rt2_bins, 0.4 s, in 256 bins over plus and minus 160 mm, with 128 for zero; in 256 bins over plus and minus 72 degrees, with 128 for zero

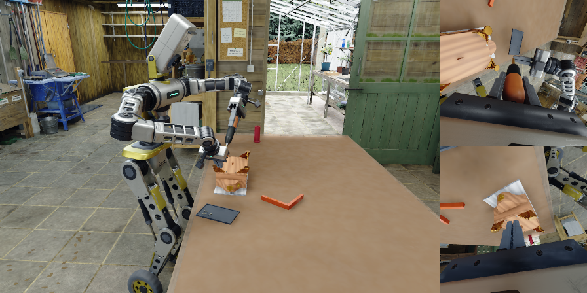R 423 -182 154, 3 63 -78, -100 5 0, 2. L 432 -48 287, -3 -67 -74, -9 -74 67, 34. Base. Camera 850 -1301 646, -34 88 -32, 93 36 0

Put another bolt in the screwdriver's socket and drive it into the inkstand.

0 128 131 130 128 128 128 255 128 128 128 128 128 128 200 128 128 128
